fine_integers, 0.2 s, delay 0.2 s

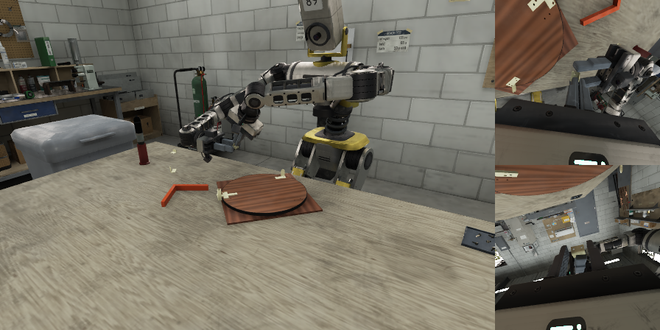R 495 -73 160, -25 97 -6, -97 -25 2, 35. L 491 -59 182, -12 -58 -81, 21 -81 55, 0. Base. Camera 1143 661 481, -65 -67 -37, -71 71 -4
49453,-7293,15993,-14365,11376,13709,3485,49055,-5903,18202,25168,2232,-2426,36,0,0,0

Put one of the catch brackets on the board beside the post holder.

50223,-9818,16157,-14361,11474,13752,3486,49040,-5918,18220,25210,2035,-2368,0,-2,6,-1
